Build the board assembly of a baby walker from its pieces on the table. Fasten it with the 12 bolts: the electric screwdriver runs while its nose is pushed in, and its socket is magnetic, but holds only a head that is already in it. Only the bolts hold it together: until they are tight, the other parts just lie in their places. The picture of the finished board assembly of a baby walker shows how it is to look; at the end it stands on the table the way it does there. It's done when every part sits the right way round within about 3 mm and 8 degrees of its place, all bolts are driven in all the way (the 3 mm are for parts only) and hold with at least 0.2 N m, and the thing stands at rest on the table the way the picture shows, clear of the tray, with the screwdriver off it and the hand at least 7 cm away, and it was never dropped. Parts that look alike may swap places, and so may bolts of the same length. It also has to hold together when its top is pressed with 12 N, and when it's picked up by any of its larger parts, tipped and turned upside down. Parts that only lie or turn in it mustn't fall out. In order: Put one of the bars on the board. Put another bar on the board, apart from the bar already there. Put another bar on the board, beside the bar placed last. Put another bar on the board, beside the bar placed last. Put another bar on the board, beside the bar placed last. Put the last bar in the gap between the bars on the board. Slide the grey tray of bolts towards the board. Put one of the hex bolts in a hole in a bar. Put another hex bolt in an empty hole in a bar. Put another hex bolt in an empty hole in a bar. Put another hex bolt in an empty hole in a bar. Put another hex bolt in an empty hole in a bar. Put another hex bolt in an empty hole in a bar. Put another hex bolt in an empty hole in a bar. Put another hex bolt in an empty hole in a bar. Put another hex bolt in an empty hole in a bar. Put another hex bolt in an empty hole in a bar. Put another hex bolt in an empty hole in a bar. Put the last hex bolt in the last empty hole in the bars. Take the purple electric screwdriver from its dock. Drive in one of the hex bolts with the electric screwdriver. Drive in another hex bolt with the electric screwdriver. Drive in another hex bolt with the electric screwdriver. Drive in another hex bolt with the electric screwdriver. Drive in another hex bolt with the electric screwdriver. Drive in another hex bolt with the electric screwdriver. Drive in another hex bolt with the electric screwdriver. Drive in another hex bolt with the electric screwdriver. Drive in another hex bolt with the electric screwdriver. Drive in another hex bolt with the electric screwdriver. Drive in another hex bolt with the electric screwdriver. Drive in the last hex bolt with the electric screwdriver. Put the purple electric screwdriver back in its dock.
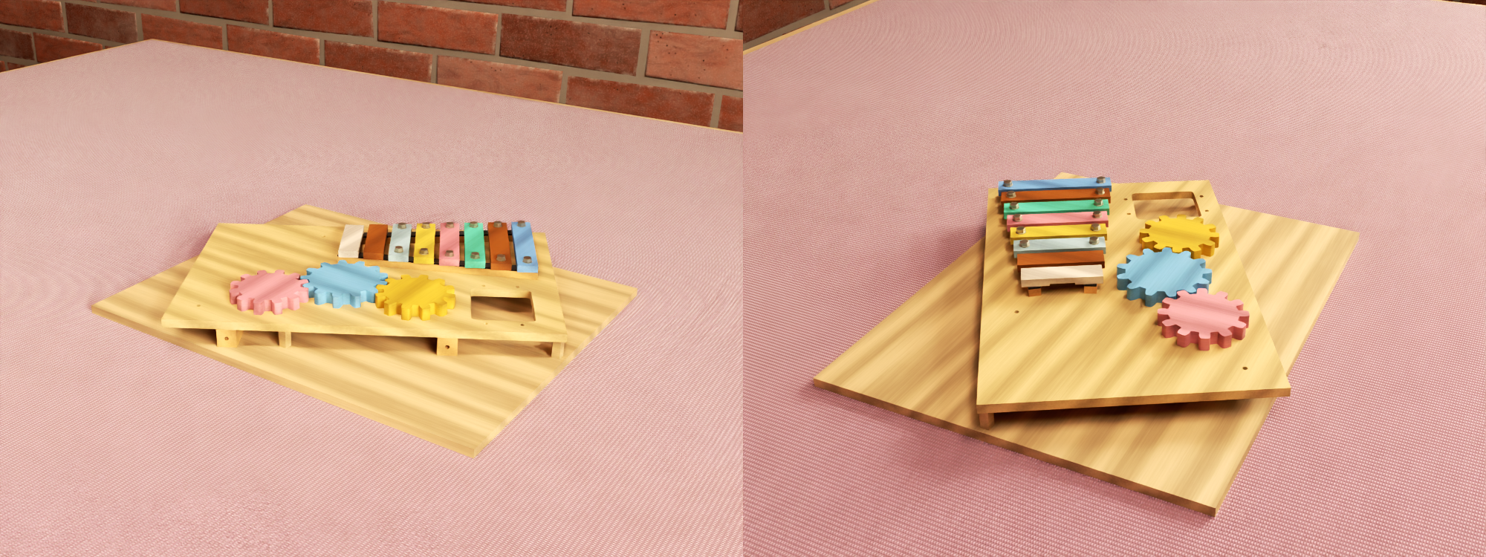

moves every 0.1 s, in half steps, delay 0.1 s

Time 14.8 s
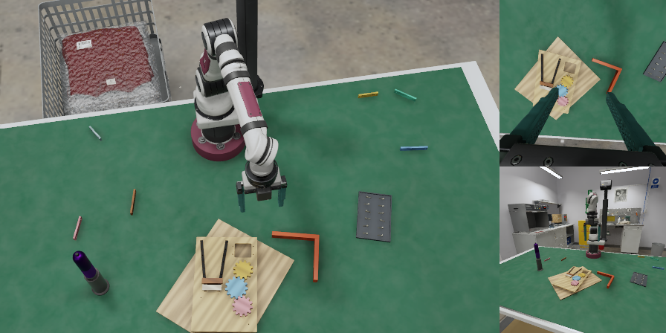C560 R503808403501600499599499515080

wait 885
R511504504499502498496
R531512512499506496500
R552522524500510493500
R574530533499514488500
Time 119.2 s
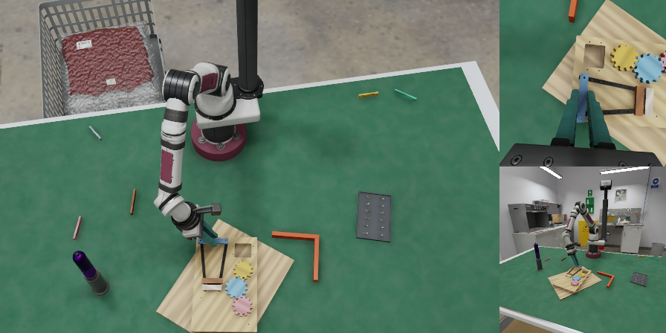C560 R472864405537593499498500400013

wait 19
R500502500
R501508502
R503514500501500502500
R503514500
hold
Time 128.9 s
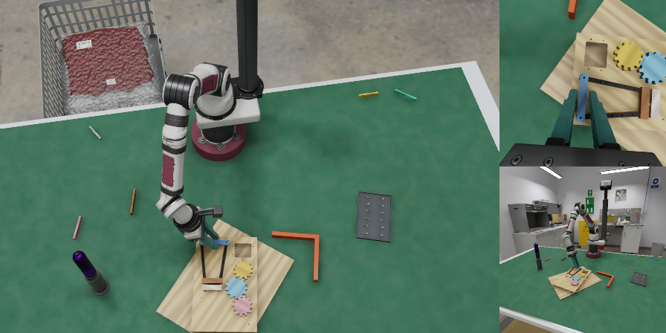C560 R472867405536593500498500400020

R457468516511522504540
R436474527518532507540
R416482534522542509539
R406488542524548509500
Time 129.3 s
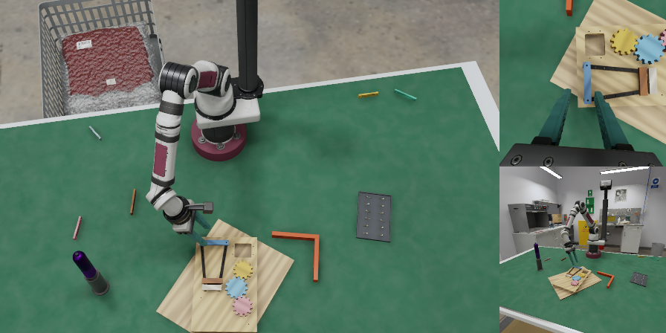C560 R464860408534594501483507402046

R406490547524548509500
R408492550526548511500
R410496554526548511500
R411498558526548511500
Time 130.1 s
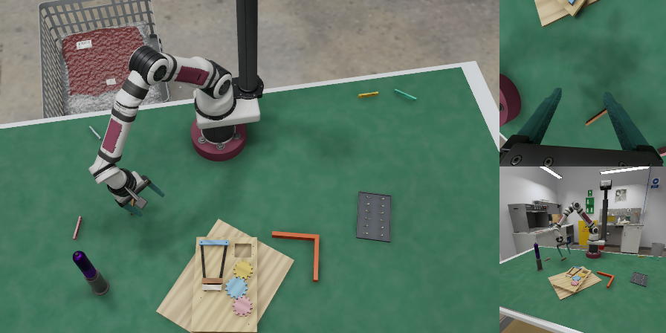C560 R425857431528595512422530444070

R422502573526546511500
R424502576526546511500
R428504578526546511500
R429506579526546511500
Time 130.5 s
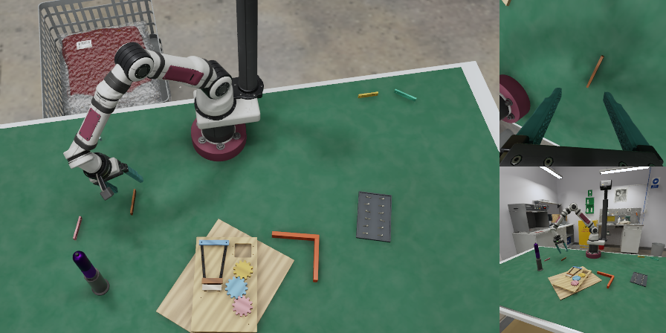C560 R408858447528594519407531481070

R432508583524546512500
R434510583524544512500
R438510585526544511500
R441512588526546511500
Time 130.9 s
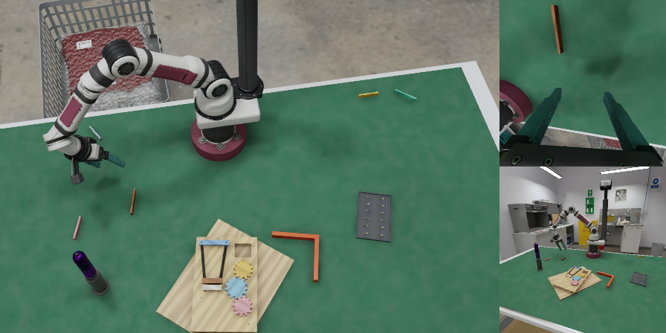C560 R393859465529592525405525519070

R446514589526546511500
R449516590524546509500
R453518592524546509500
R460522584523540511500
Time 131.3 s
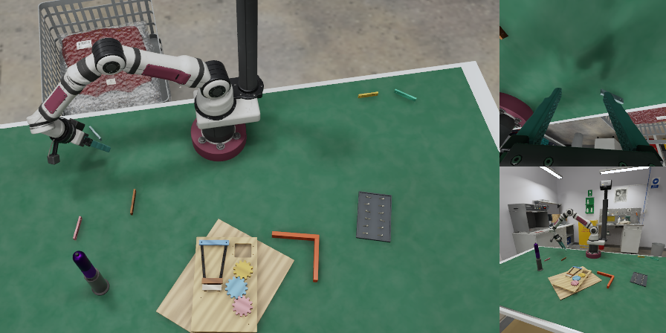C560 R381862484534589530417513554070

R468528568519532509500
R479530545514522505500
R491528522508510504500
R498520507
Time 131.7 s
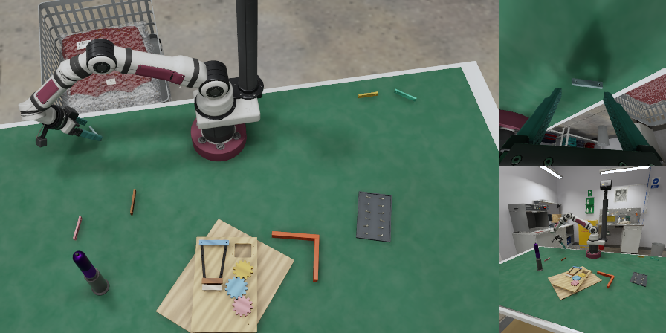C560 R375867499539586532433502575070

R498510501501500502500
hold
hold
hold
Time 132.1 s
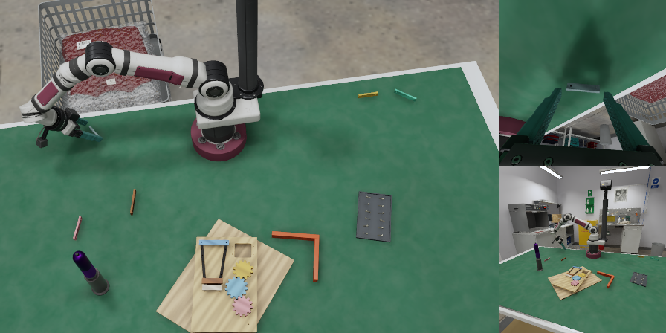C560 R374870500538586533434500576070

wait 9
R501504502
R501508502
R500510500
R500510500
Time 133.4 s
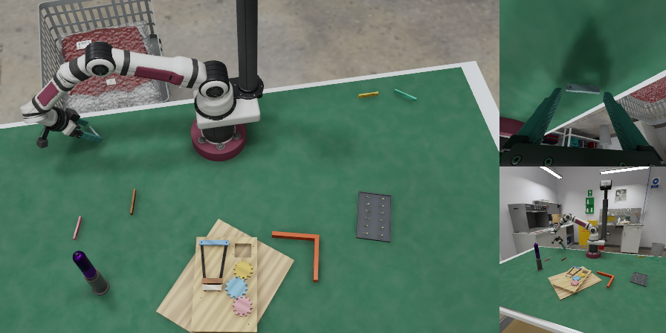C560 R374871500538586533434500575070

R500510500
R500510500
R500510500
R500510500500500500492
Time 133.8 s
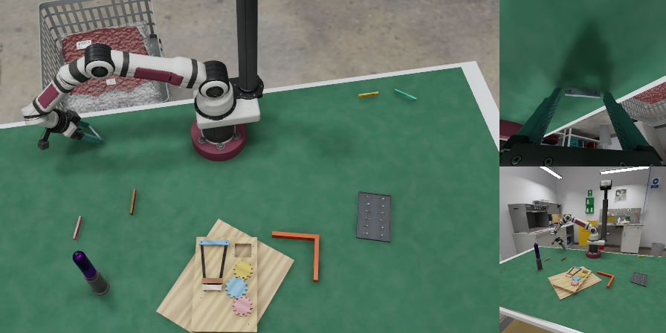C560 R374873500538586533434500575070

hold
R500502500
hold
R500500500500500500492
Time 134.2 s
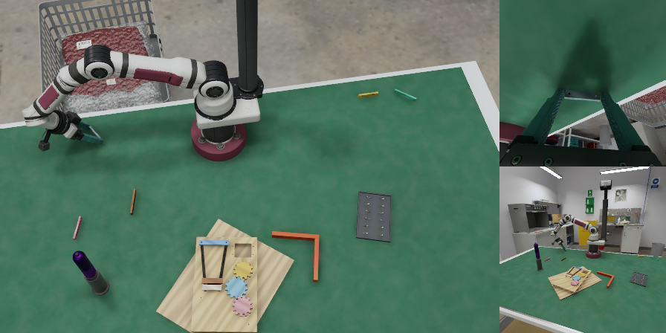C560 R374875500538586533434500575062

hold
hold
hold
R500500500500500500492
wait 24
R500494500
R502480499
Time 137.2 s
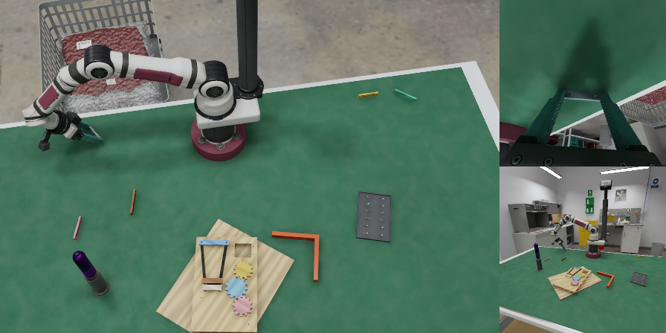C560 R374875500538586533434500575059

R503468488492498496500
R513464463477494485500
R523468443465492476500
R529474431458492474500
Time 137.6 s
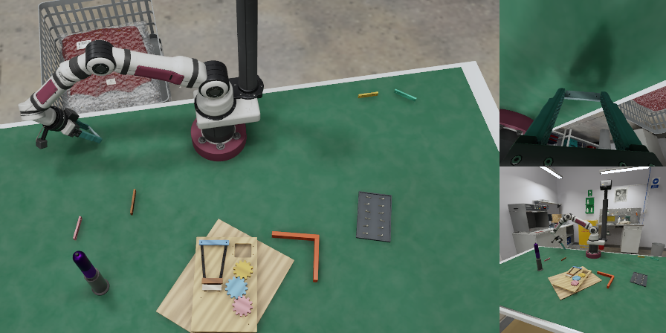C560 R376868495542587525432512572059

R533480426453492473500
R533482421448492474500
R536484417448494476500
R540484416446496478500
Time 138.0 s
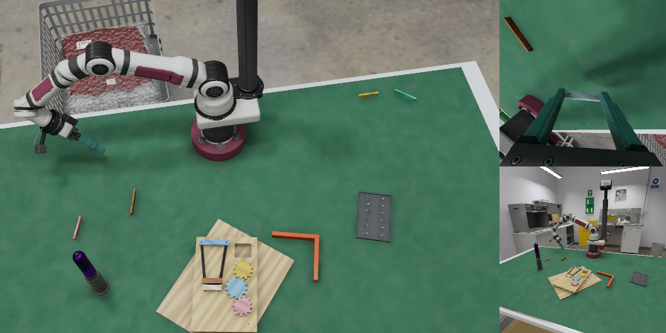C560 R383863478557582499433548557059

R542484415446498480500
R545484412444500484500
R550484409443502487500
R554482408444504489500
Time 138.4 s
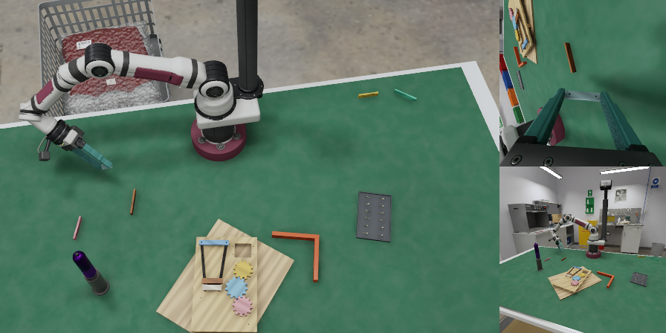C560 R392860459567568470439573530059

R557482406446506490500
R559486405448510496500
R563488407451514501500
R565488410456516505500
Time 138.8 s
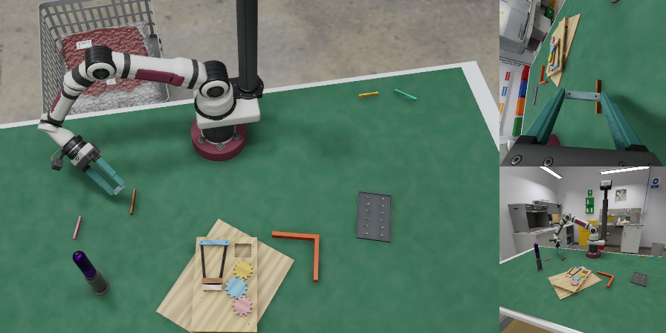C560 R405857439567549444443582502059

R563490414460516507500
R566490417466516511500
R569492419469518515500
R573494424474518519500
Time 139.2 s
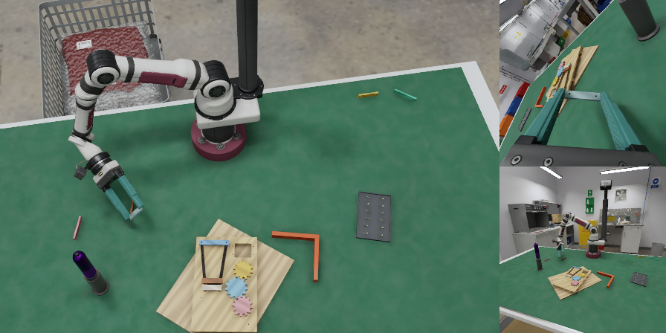C560 R419854420557535425436576487059

R574498428479518523500
R576500431485518526500
R579504435488516531500
R581506438493516535500
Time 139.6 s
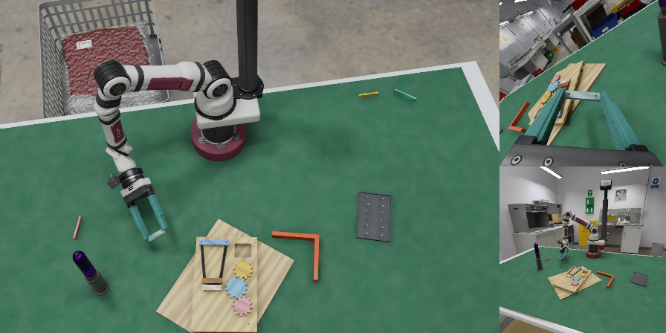C560 R435854404539533414421561487059

R582508442497514537500
R582510447501512542500
R584514448503510545500
R583516454506508548500
